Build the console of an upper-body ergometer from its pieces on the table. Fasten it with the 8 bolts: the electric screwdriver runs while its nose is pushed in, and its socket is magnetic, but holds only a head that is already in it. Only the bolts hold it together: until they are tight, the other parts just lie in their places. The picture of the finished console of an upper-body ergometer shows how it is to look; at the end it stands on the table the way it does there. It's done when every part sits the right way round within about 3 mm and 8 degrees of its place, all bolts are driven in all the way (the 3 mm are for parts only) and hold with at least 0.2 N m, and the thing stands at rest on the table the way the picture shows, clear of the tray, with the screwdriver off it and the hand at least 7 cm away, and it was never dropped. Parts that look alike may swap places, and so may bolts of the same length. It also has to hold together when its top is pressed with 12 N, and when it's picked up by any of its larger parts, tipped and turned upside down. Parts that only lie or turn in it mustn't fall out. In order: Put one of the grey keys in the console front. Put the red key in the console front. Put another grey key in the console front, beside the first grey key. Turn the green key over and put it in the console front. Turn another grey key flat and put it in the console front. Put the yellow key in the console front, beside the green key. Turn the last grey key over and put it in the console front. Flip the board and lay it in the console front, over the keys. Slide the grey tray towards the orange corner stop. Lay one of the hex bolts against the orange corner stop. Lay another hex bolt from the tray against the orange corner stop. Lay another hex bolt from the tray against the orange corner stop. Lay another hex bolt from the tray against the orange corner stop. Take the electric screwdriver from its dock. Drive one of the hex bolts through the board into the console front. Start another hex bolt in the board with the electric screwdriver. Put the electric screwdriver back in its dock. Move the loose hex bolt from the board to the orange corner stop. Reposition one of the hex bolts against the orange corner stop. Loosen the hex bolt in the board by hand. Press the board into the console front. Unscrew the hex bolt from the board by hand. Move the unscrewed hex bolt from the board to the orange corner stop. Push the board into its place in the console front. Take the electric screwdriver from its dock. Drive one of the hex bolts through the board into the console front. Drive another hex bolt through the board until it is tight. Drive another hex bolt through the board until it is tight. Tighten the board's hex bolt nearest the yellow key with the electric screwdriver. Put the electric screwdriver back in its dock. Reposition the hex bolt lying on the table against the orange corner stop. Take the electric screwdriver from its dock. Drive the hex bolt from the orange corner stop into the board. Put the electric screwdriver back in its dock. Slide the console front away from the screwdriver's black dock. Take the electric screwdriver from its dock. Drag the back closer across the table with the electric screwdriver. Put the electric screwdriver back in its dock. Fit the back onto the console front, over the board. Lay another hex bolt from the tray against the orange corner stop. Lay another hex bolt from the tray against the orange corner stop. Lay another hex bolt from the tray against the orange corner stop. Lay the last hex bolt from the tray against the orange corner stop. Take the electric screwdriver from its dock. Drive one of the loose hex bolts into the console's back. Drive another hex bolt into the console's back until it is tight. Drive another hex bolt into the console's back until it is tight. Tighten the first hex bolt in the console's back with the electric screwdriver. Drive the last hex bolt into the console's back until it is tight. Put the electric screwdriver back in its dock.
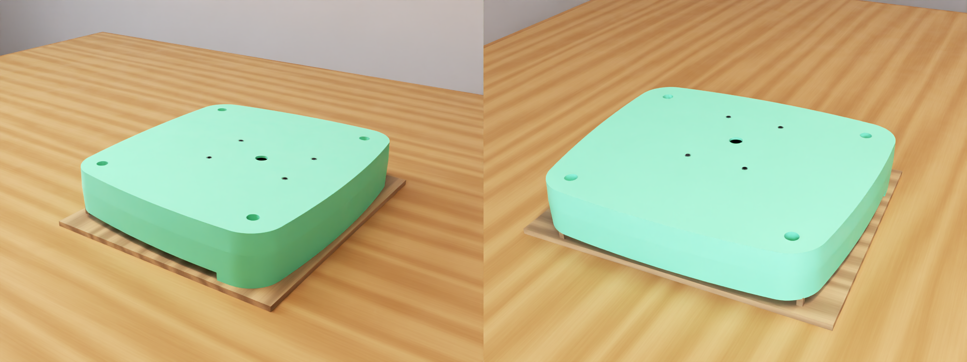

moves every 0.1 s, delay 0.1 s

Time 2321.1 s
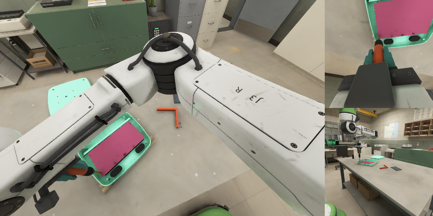C556 R429607259501600499563499577030e502534301 E480556

hold
hold
hold
hold
hold
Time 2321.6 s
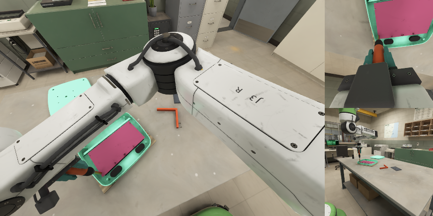C556 R429607259501600499563499577030e502534301 E480556

R500503500
hold
hold
R501504500
hold
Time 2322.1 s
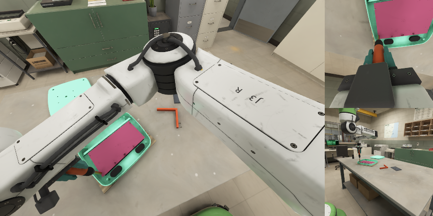C556 R429607259502600499563499577030e502535301 E480556

hold
hold
R500504500
hold
hold
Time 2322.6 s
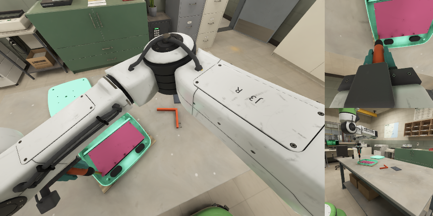C556 R429608259501600499563500577030e502535301 E480556

hold
hold
hold
hold
hold
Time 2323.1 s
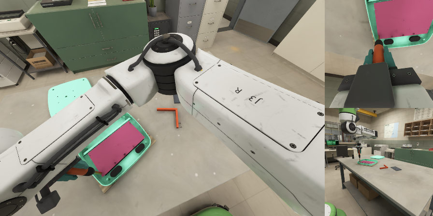C556 R429608259501600500563499577030e502535301 E480556

hold
hold
hold
hold
hold
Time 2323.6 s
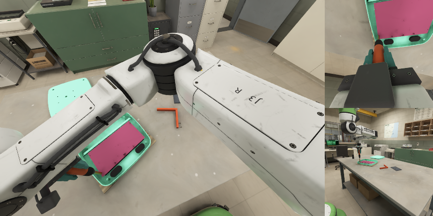C556 R429608259501600500563499577030e502535301 E480556

hold
hold
hold
hold
hold
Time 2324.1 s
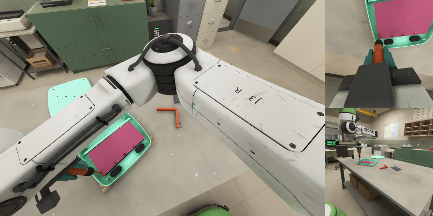C556 R429608259501600500563499577030e502535301 E480556

hold
hold
hold
hold
R500502500
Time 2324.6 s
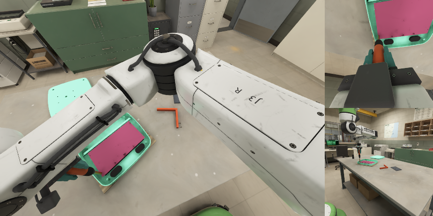C556 R429608259501600500563499577030e502535301 E480556

R500499500
R501497500
R501496500
R500493501
R499488501
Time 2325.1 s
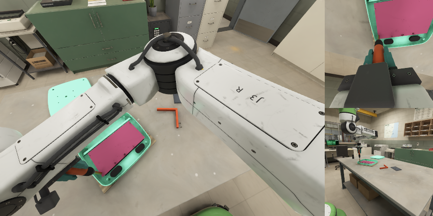C556 R429607259501600499564500577030e503535301 E480556

R497484502
R497485502
R497489502
hold
hold
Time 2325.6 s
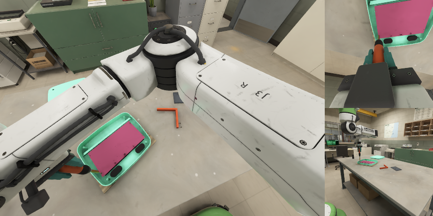C556 R428601260501600500564500577030e502531301 E480556

R500499500
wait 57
R501498501
R504492505499502500500
R508487512498505499500e511491507
R515489524496510498500
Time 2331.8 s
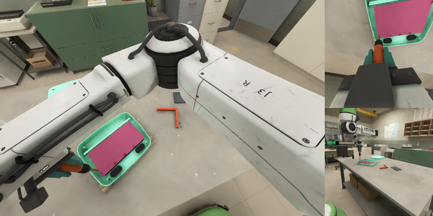C556 R429599261501600499565500576030e503531302 E480556

R522495534494515497500
R528500540492517496500
R529499541492518496500e537502517
R530500540493518496500
R531501539493518496500
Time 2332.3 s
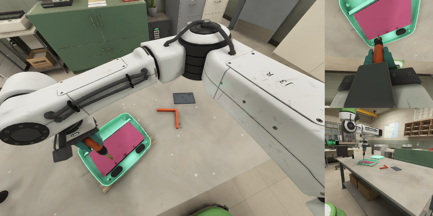C556 R445597280505599484586503551030e525530308 E480556

R533502537492518497500e541505512
R536504535491519497500
R537503533491519497500
R537502531491519498500
R538504529491519498500e545506503
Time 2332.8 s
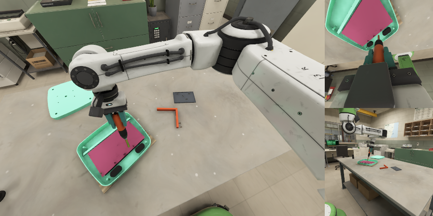C556 R459599299503595469597504524030e540534316 E480556

R540503529491520498500
R542502527490520499500
R543503524490520499500
R543504522490520500500e547508492
R542504521490521500500
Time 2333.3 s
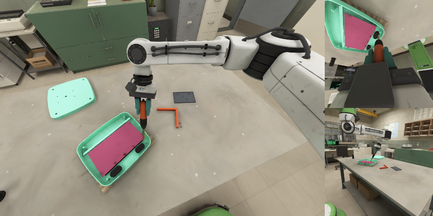C556 R482601314489588453599503483030e570540315 E480556

R543505519489521501500
R544506516489521501500
R545506514489521502500e546512481
R545507513489522502500
R545508512489522503500
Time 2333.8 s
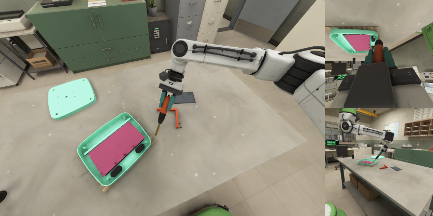C556 R503606322469578445587499450030e589546308 E480556

R545508510490522503500
R544509508490521504500e540514470
R543510505490521505500
R542510503490521505500
R542509502490521505500
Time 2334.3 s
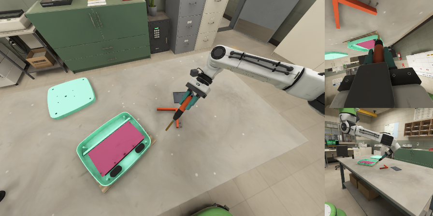C556 R528610327441564451558491419030e615554290 E480556

R541509501490521506500e528514462
R540509500491521507500
R539510498492520507500
R537511497492520507500
R538512497492520507500
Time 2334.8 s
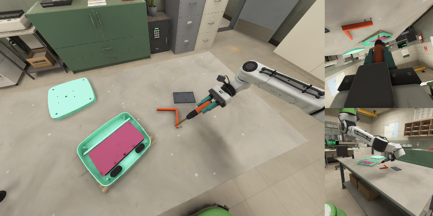C556 R547616327420550466529483406030e626562273 E480556

R538513496492519508500e512515461
R538518496493519509500
R536522496494519509500
R533526494494518508500
R529526494495515507500
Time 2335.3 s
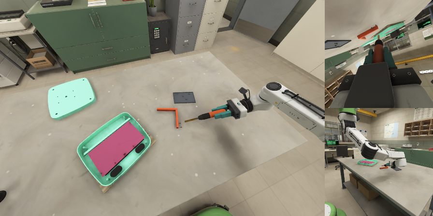C556 R568627325406533494496471404030e631574250 E480556

R518524496497511505500
R506521499498506503500
R497518500e494508502
R494515499
R496508499
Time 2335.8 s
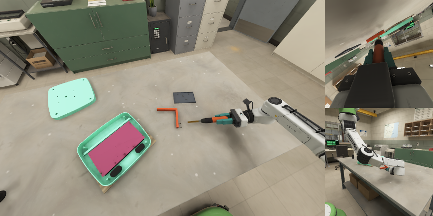C556 R572637324404529503487468406030e628580246 E480556

hold
R500499500500501501500
hold
hold
hold
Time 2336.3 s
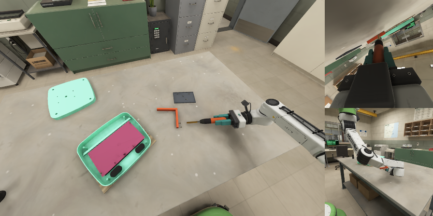C556 R571638324404528504486467406030e627581246 E480556

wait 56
R496500500
R491501500
R488501500499500501500
R488500500498500501500
R489500501
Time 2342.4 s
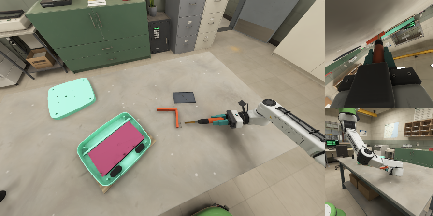C556 R567639324404528504487466407030e626582246 E480556

R490500501499500500500
R493500500499500500500
hold
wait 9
R500500500
R500501500
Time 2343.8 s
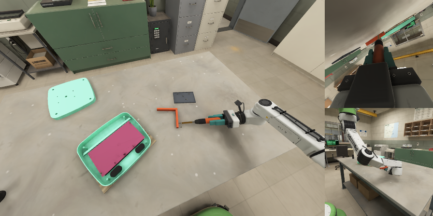C556 R564640324404529503486465407030e626582247 E480556

R500502500
R500502500
R500502500
R500499500500500500500
hold
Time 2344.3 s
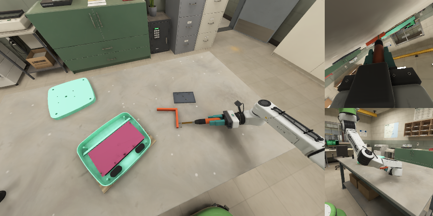C556 R564641324404527503487465407030e625583247 E480556

hold
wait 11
R499500499
R498500499
R497500500
R497500500
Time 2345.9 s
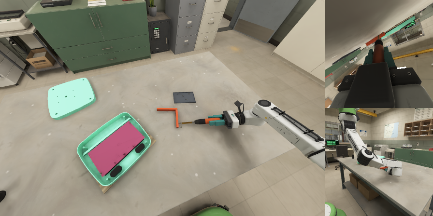C556 R564640324404528503487465407030e625583247 E480556

R497500500
R497500500
hold
hold
hold
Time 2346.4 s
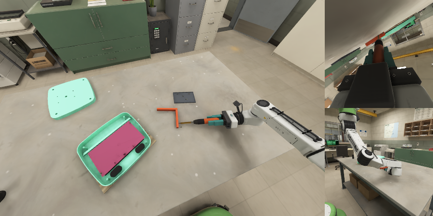C556 R562641324404527503487465407030e625584247 E480556

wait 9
R498500499
R496500499
R495500500
R496500500
R496500500
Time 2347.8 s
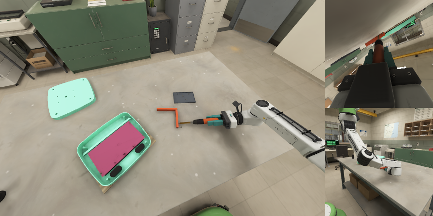C556 R561641324404528503487465407030e625584247 E480556

hold
hold
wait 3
R501499500
R505498500
R511496499
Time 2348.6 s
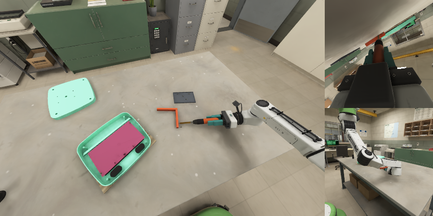C556 R562640324404528503487465407030e625584247 E480556

R516495499
R517494499
R514495500
R509496500
hold
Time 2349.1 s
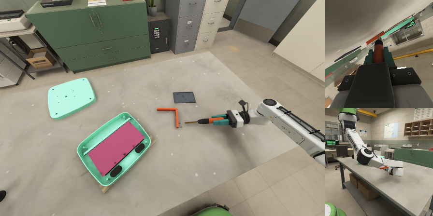C556 R569638324404528503486465407030e626582246 E480556

hold
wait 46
R497500501501499501500
R493501503502497501500
R491501505502496500500
R490501506502496500500
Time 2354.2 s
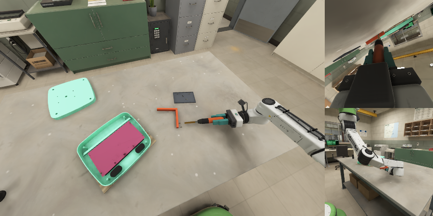C556 R567639325404528501489466406030e626582248 E480556

R491501506502496501500
R491501505502496501500
R494500503
R497499501501499500500
hold
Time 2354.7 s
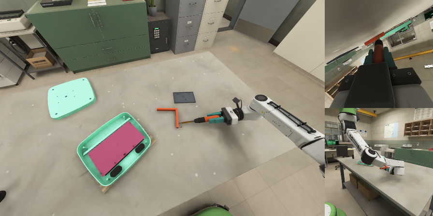C556 R563640327404528496495469405030e623583254 E480556

R500499500
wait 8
R500500500
R500501500
R499502500
hold
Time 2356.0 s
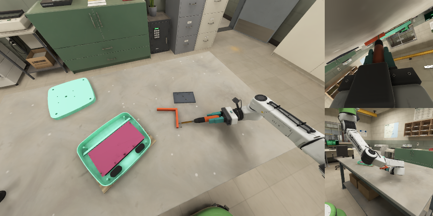C556 R563640327404528496495469405030e623583254 E480556

R500502499
R500499500500500500500
hold
R500498500
hold
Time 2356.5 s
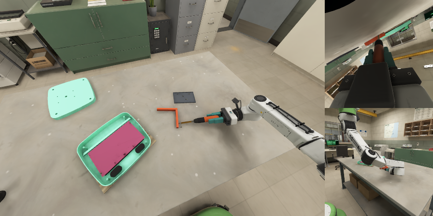C556 R563640327404528496495469405030e622584254 E480556

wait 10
R500500500
R499500499
R498500499
R498500500
R498500500500500499500
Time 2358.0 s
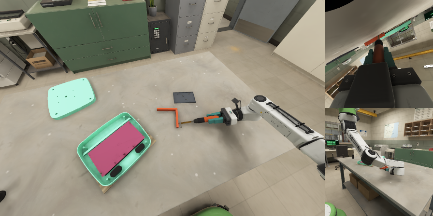C556 R563641327404527496495469405030e622584254 E480556

R498500500
hold
hold
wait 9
R499500500
R497500500
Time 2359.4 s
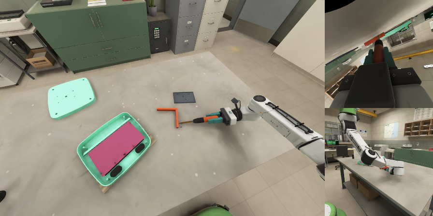C556 R562641327404527496495469405030e622584254 E480556

R496500500
R496500500
hold
hold
hold
hold
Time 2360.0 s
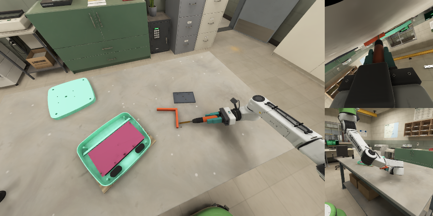C556 R561640327404528496495469405030e622584254 E480556

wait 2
R500499500
R504498500
R509497501
R514495501
R516494501
R515495500500500501500
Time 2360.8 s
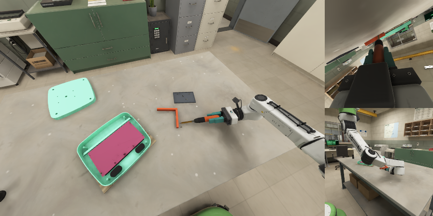C556 R565639327404529496495469405030e623582254 E480556

R512497500
hold
hold
hold
hold
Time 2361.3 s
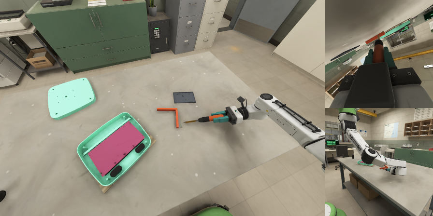C556 R569639328404528496495469405030e624582254 E480556

hold
hold
hold
hold
hold
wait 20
